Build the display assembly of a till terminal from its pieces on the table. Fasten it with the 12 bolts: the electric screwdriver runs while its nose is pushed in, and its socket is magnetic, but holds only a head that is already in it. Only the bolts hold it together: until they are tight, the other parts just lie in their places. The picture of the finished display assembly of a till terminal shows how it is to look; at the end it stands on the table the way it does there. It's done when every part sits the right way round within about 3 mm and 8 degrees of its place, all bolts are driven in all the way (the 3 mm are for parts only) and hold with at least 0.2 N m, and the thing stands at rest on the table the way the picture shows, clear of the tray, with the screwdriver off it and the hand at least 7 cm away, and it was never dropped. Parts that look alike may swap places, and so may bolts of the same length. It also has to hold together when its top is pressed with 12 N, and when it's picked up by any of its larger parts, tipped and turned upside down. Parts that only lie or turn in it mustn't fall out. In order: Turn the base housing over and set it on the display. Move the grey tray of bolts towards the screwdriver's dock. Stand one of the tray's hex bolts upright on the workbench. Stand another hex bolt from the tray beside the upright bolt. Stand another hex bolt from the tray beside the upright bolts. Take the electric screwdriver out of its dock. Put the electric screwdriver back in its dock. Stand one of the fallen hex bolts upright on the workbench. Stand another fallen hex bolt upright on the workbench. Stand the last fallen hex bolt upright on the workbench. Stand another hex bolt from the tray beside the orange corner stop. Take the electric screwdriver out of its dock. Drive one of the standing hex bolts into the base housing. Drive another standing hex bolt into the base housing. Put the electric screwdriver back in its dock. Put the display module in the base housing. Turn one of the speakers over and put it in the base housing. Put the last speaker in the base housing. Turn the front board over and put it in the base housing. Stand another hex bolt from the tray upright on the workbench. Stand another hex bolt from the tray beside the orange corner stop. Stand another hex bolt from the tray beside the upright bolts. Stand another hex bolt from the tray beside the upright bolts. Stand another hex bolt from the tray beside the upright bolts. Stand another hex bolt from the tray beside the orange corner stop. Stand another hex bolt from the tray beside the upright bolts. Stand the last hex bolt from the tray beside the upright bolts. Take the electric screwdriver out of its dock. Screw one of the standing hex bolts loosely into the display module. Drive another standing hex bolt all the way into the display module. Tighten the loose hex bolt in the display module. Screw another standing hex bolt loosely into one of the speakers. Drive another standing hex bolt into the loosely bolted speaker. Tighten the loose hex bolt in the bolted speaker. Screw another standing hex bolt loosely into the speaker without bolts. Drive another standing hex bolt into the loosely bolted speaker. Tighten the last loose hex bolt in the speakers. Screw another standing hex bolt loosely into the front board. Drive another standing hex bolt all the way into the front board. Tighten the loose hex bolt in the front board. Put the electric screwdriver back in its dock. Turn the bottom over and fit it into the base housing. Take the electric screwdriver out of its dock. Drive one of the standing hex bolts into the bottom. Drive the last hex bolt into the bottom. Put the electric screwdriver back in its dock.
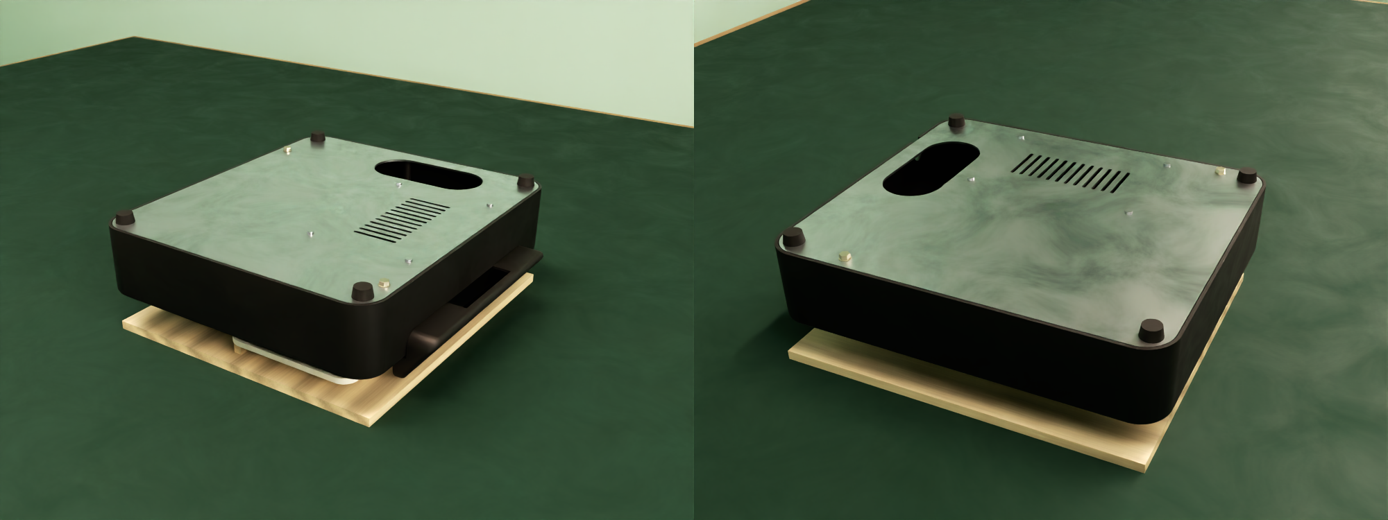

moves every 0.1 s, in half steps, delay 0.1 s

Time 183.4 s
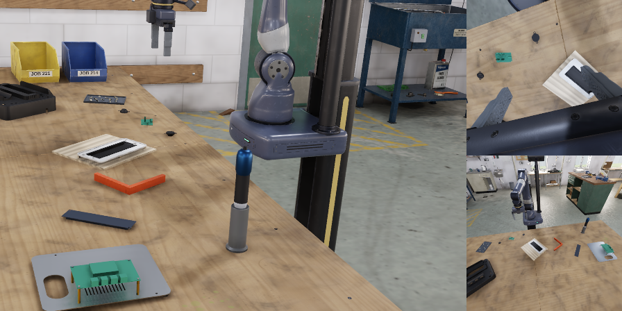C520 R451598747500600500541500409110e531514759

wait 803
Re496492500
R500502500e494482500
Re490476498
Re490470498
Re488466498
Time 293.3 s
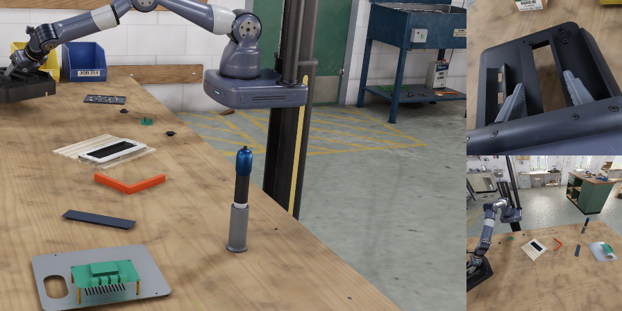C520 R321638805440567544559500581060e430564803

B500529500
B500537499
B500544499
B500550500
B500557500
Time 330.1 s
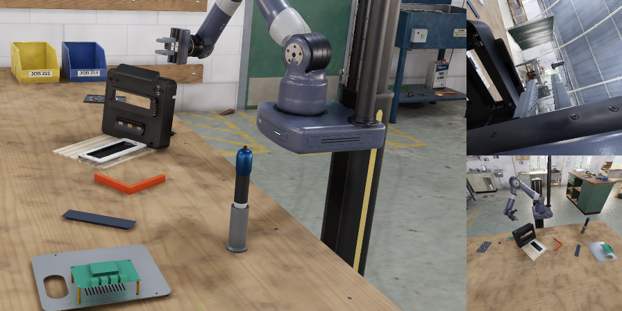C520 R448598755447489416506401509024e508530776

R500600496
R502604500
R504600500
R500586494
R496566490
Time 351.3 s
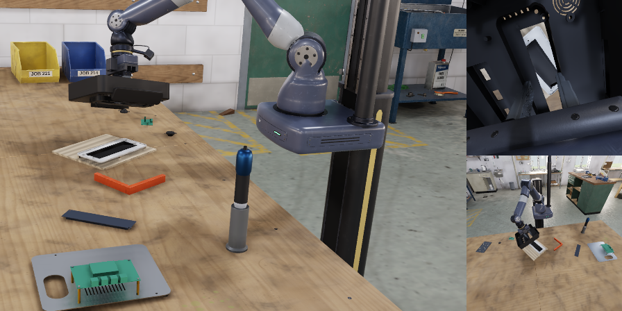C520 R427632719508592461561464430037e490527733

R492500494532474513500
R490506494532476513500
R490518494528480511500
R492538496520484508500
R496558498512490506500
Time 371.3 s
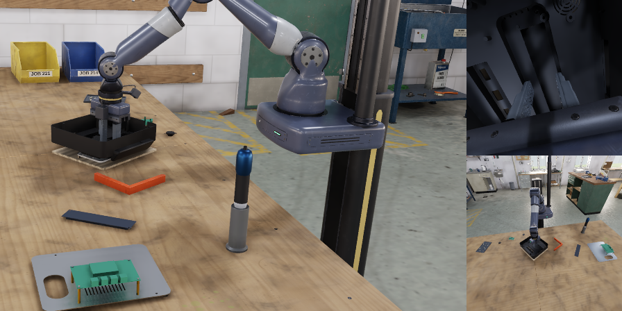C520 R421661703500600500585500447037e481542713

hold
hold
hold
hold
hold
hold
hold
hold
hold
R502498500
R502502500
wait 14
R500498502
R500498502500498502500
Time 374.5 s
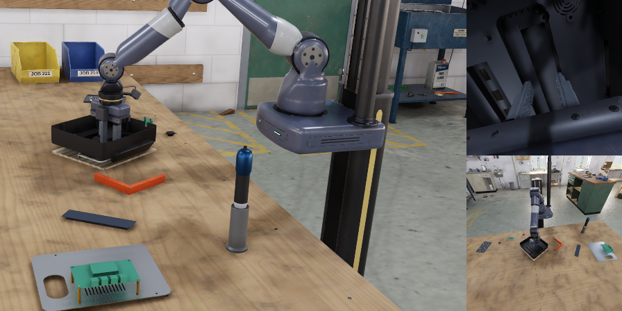C520 R421661703499600500585501447037e481542713

R502498502500506500500
R502498500500502500500
R502498500500498500500
R500498500500496500500
R502498500500494500500
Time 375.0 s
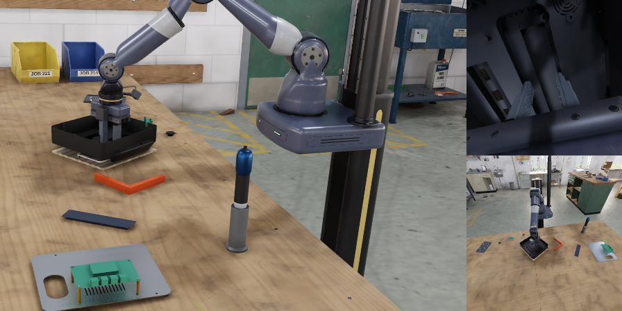C520 R421661703500600500584500446037e480543713

R502498500500498500500
R502498500500502500500
R502498498500504502500
R500498498500504502500
R500498498500502500500
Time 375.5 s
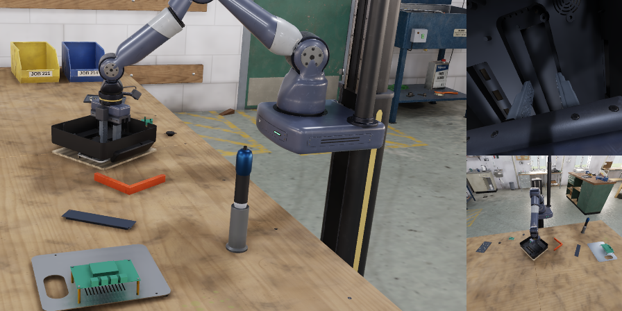C520 R421661703499600500584501446037e481542713

R500498500500498500500
R502498502500496500500
R502498502500496500500
hold
R502498502500502500500
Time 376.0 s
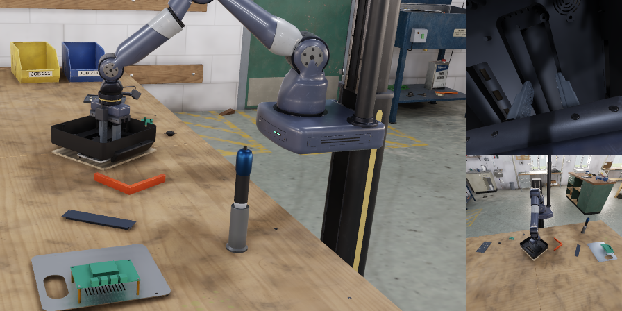C520 R421661703500600500585501447037e480543713

R502498502500504500500
R502498500500504502500
R502498500
R502498500500500500500
hold
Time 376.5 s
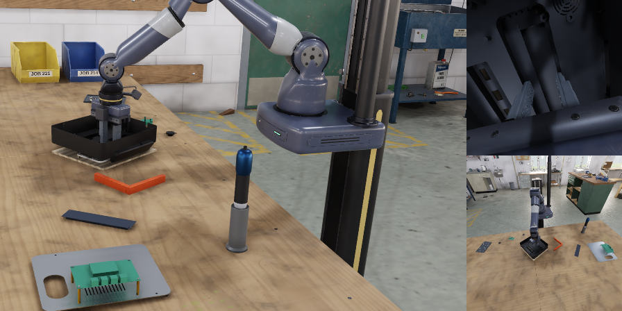C520 R421661703499600500584501445037e481542713

R500498500500498500500
hold
hold
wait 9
R502498500500500500490
hold
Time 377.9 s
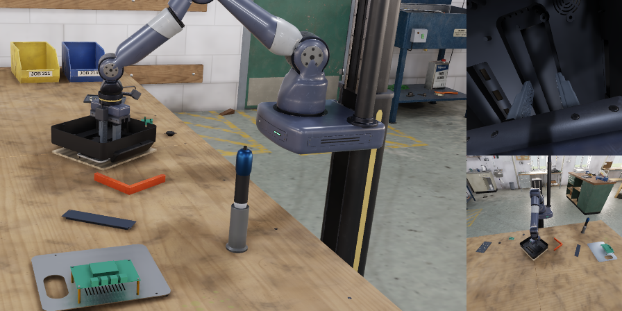C520 R421661703500600500584501446037e480543713

R502498502500500500493
hold
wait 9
R502496500
R502490500
R502478498
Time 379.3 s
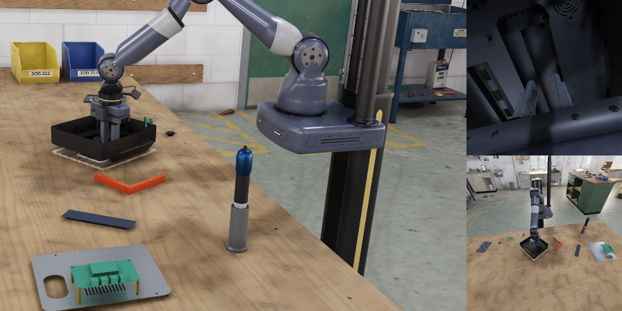C520 R421661703500600500584500446026e480543713

R504466498
R504456498500500502503
R502452502
R500452504500500500510
R500456504
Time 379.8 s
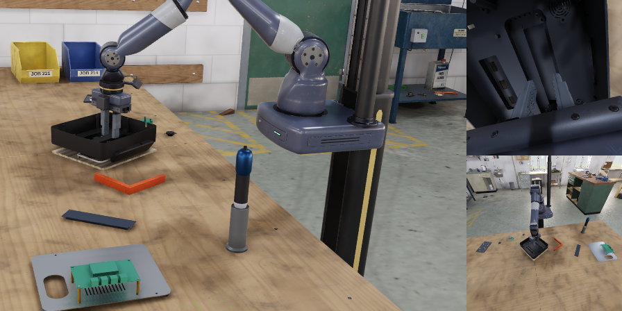C520 R422652702499600500584501446029e484536713

R500458504500500500513
R502464502
R502466500500500500517
R500464500
R500464500500500500517
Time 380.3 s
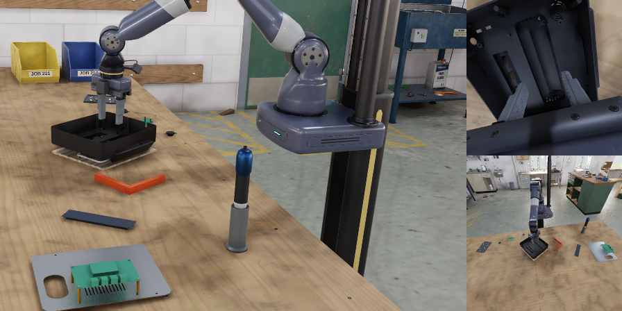C520 R422641703499600500584501446059e488531714

R502466498
R502466498500500500513
R502470500
R502476502500500500505
R502482502
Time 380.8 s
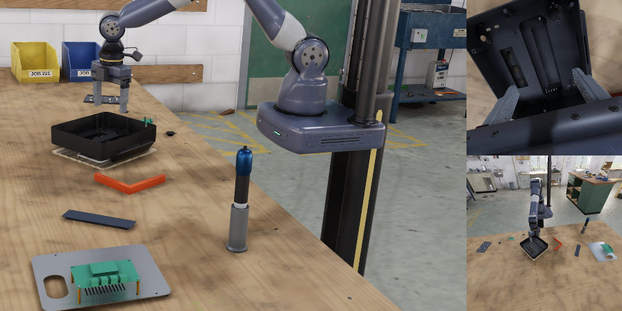C520 R422632702499600500584501446086e491527714

R502490502
hold
hold
hold
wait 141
B500497500
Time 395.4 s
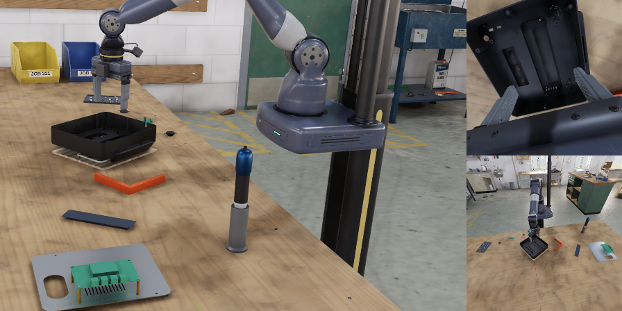C520 R422630703499600501584501446090e492526715

B500489500
B500479500
B500470501
B500461501
B500454501
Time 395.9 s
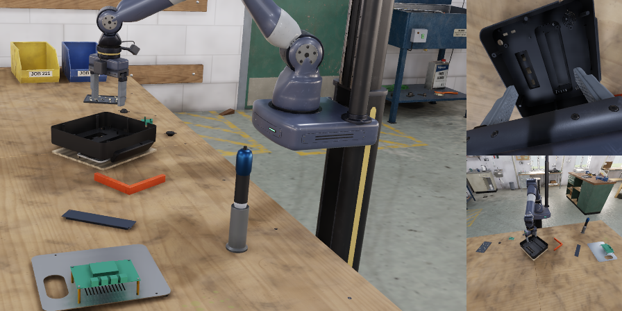C520 R418630710499600501584501446090e489526722

B500447501
B500442501
B500437501
B500435501
B500433501
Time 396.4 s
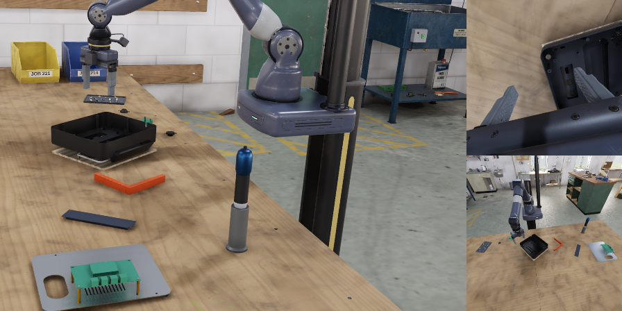C520 R405630740499600501585501447090e477526749

B499433501
B499434501
B500437501
B501440501
B500447501
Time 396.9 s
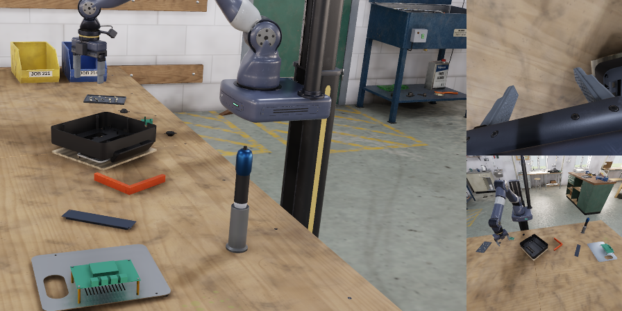C520 R390630773499600500585501447090e462526783

B500454501
B500461501
B500469500
B500478500
B500488500
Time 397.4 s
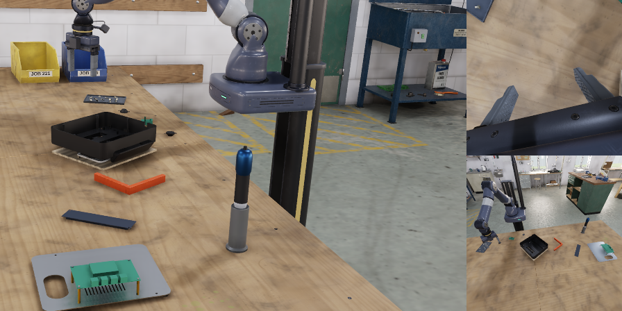C520 R381630793499600500585501447090e452526804

hold
hold
hold
hold
hold
hold
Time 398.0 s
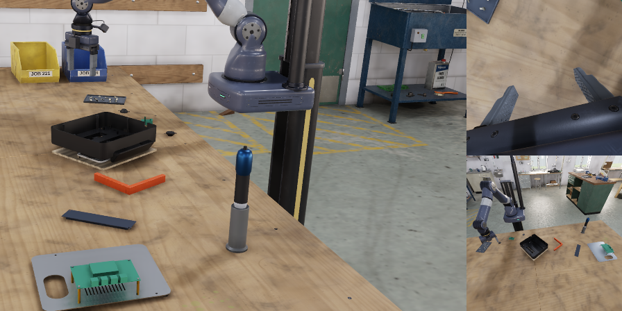C520 R381630794499600500585501447090e451526807

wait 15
R504498508500504500500
R506500520500510500503
R509502542500522500500
R514506564500532500504
R516510586500542500500
R516512598500548500504
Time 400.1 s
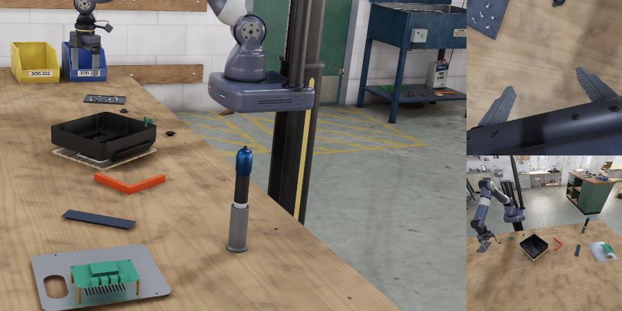C520 R382631803499600501576501435096e452524811

R518512602500550500500
R520510599500552500503
R524510597500550500500
R526514599500550500500
R522516587500544500500
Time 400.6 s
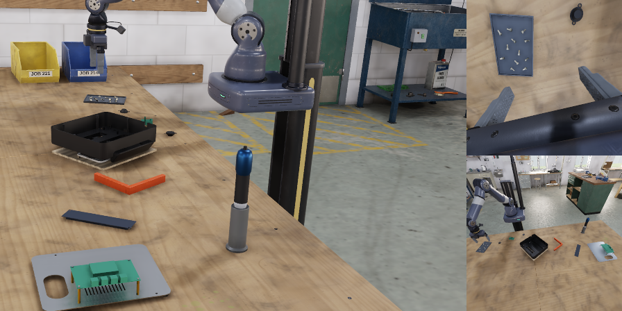C520 R388635830500600500537500407103e453523825

R520518571500538500503
R513516548502526500500
R505514528502514500500
R502510512500506500500
R502502504
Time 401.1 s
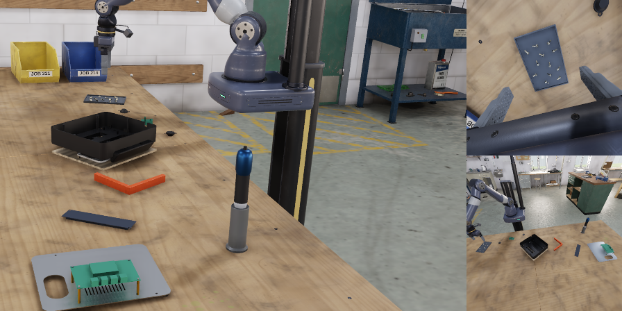C520 R391639847500600500507500400106e453524833

hold
hold
hold
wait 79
R500506500
R500514500
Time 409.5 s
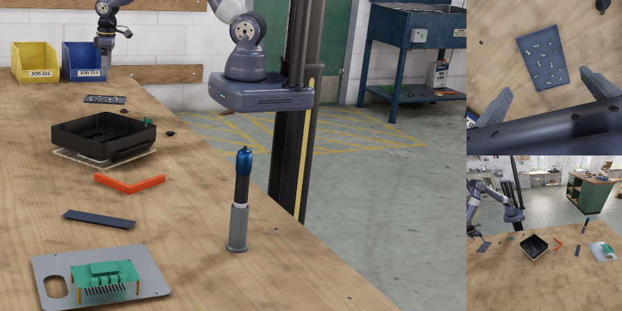C520 R391640847500600500507500400106e453524834

R500526500
R502540498
R502554498
R500562498500498502503
R500558498
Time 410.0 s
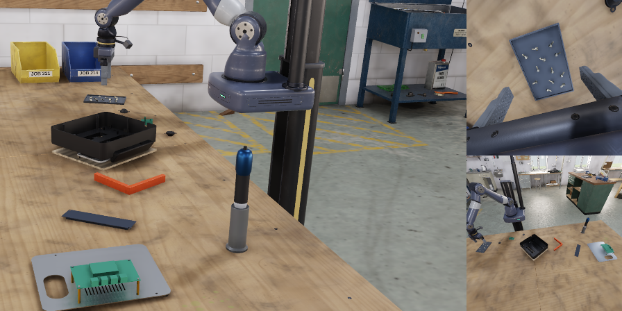C520 R391651847500600500507500400106e448529835

R500550496
R500540498
R502528500
R502514500
R502504500
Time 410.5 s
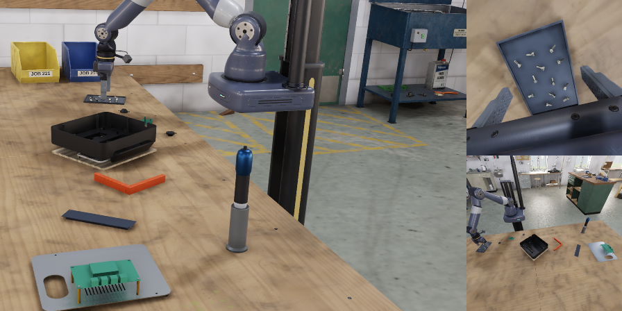C520 R391662847499600500507500400109e443537836

hold
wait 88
R502504500
R500508502
R500510502
R502510500500498500497
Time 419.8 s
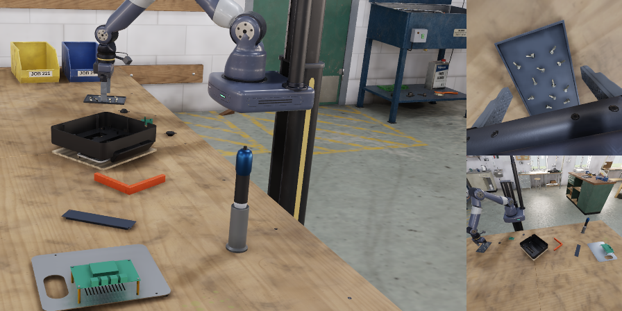C520 R391664847499600500507500400109e442538836

R502510498500498500507
R502508500
R502506502
R500506502
R500504502
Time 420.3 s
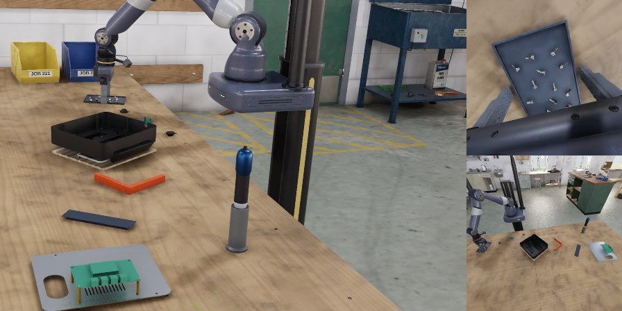C520 R391666847500600500508500400106e441540836

R502504502
R502504500
R502498500
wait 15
R502498500
hold
hold
hold
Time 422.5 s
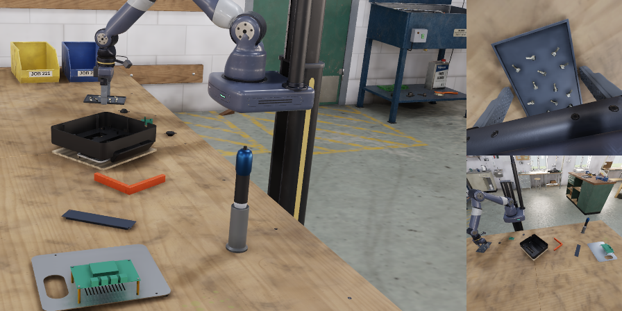C520 R391667847499600500508500400106e441541836

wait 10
R502498500500500500494
hold
hold
R500498500500500500494
hold
R500498502500500500494
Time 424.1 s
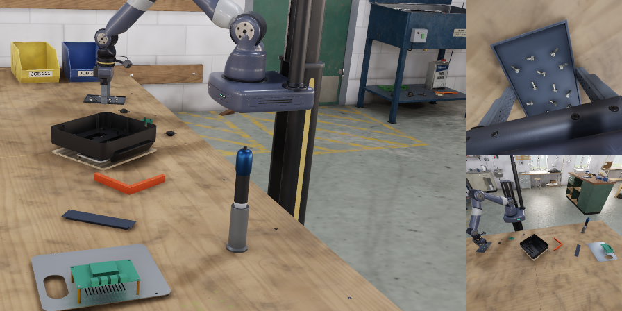C520 R391667847500600500508500400096e441541836

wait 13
R500496502
R500490502
R502474502
R500450502
R500424502
R500410502
